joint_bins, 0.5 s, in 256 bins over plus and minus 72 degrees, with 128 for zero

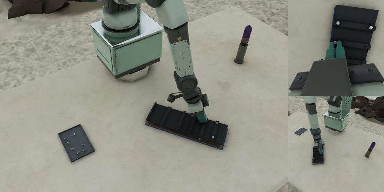R joints 6 56 11 115 -66 -11 13, 469 66 42, 24 31 -92, 80 -60 0, 6. Camera 944 -500 898, -59 36 -72, 53 85 -1

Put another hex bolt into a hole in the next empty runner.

128 128 128 128 128 128 128 58
